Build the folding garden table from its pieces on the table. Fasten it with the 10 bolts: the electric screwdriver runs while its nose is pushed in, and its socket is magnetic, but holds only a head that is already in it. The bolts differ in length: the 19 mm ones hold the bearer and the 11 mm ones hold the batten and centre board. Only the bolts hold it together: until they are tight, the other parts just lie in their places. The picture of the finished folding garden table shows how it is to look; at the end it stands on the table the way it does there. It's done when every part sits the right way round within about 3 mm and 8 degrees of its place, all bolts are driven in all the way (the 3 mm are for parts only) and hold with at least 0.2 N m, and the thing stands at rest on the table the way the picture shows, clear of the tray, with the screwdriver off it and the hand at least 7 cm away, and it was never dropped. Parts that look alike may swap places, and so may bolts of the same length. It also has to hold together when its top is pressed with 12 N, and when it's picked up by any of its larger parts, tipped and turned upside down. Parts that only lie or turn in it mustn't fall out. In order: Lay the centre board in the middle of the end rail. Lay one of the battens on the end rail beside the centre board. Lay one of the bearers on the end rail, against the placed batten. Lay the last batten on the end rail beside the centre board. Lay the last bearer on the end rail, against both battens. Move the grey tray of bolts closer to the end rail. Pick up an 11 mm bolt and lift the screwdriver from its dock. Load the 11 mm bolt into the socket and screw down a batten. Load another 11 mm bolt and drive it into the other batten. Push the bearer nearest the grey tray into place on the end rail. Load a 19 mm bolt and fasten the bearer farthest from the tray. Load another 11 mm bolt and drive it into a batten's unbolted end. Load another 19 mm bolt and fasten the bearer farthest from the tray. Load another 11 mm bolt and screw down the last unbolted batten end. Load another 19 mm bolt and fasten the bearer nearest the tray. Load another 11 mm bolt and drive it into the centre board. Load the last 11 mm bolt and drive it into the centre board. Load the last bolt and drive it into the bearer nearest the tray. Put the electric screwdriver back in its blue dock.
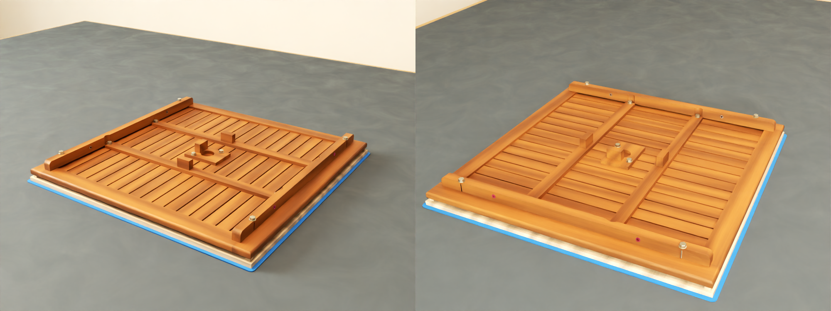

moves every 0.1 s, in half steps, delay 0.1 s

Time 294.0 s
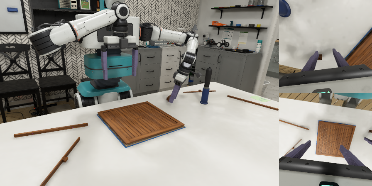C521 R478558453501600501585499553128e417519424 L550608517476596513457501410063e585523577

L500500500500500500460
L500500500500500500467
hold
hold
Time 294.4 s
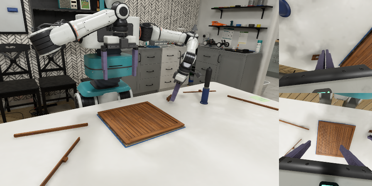C521 R478558453501600501585499553128e417519424 L550608517476596513457501410000e585523577

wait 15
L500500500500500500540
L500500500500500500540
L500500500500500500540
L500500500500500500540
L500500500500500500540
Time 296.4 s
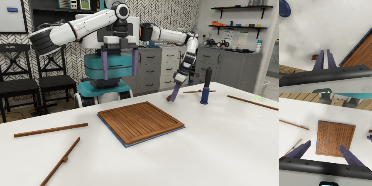C521 R478558453501600501585499553128e417519424 L550608517476596513457501410025e585523577

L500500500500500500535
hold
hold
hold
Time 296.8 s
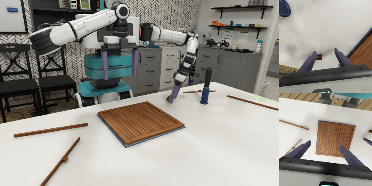C521 R478558453501600501585499553128e417519424 L550608517476596513457501410078e585523577

L502494499
L505484497
L508470498
L510458497
L512460496
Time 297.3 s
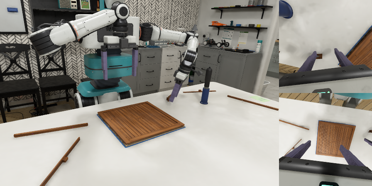C521 R479558453501600501585499553128e417519424 L551604516476596513457501410078e585522577

L509468495
L505480497
hold
hold
